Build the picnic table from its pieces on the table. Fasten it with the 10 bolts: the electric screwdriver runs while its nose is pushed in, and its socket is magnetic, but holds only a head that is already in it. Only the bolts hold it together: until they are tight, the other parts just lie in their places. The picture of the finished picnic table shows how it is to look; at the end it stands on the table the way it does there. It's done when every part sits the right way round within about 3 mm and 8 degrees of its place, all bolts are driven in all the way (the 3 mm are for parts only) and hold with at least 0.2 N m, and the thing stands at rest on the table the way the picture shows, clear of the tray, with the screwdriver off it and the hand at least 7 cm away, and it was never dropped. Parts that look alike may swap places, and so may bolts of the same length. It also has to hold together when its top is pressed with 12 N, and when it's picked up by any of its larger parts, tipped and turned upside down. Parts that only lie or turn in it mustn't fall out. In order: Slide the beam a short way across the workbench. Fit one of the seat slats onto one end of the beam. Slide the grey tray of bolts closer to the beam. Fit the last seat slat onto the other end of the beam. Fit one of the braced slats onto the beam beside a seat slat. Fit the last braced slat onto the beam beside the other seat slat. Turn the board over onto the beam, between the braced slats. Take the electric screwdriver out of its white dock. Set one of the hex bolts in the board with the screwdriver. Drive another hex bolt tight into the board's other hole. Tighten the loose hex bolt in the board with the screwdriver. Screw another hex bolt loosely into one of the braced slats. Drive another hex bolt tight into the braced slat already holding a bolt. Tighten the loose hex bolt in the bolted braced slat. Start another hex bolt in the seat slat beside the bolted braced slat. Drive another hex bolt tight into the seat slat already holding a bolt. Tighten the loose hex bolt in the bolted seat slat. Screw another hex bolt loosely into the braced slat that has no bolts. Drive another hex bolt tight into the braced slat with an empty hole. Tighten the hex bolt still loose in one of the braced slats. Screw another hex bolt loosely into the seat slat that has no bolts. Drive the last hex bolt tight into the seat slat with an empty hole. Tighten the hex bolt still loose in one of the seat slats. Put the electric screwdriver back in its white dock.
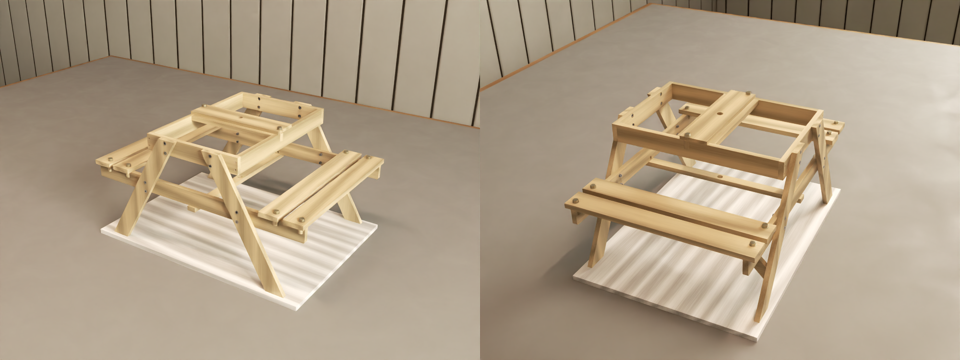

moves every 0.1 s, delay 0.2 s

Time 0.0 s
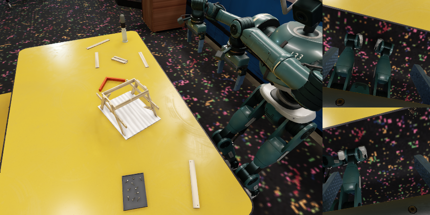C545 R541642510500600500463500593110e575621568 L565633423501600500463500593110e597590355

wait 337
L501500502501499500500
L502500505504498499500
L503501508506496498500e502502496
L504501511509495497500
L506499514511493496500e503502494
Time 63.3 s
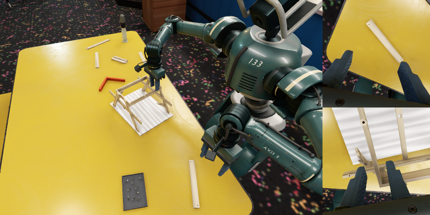C545 R489675466500600499437500578030e514626537 L538657343490600499436495577065e605619300

R494453507497512504500 L496541536502476498500
R493454508496512504500 L495540536502476498500
R493456507496511503500e503485504 L496539535502476497500
R494462506496510502500 L497539535502476497500
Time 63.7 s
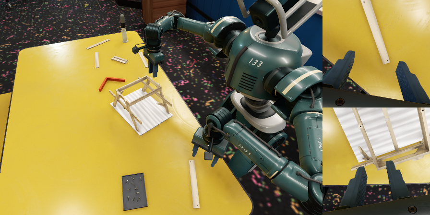C545 R487655468495600495449501586030e515621538 L537675359494600500413495549064e592627303

R495470505497508502500 L497538534501477498500
R497480504498505501500 L497534530500479498500e476524518
R499488502499503501500e500497500 L496527524500483499500
R500495501 L497518516501489499500
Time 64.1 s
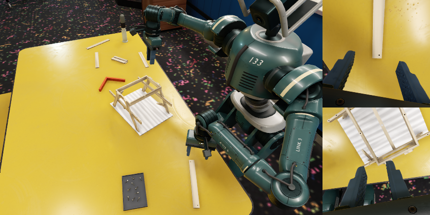C545 R484639471490599491461504592030e516616540 L535692374498600500401498517064e580638311

L499511510501493500500
L500506504
hold
L500500500500500500500
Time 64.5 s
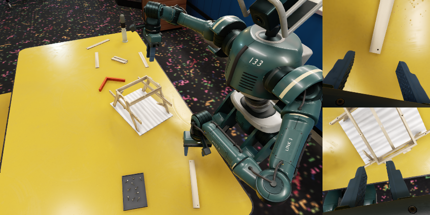C545 R484637472490599491462505593030e516615540 L533700381499600500400499501064e574644316

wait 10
L500501499500500500478
L499511495
L498523490
L499533488
L500537488
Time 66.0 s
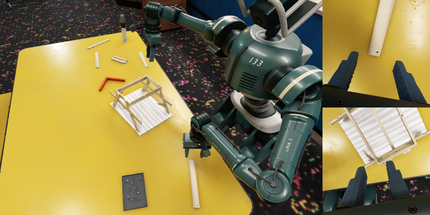C545 R484637472490599491462505592030e516615540 L533703379499600500400499501049e575645316

L500532492
L500523498500500500500
L500514501
L500509500
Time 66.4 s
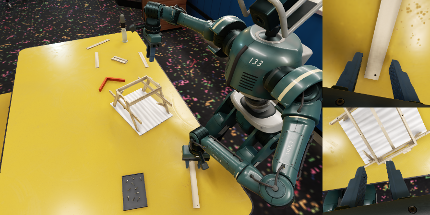C545 R484637471490599491462505592030e516615540 L533717375500600500400500501042e580650316

L500505499
L500502500
L500501500500500500460
L500501500500500500460
L500501500500500500460
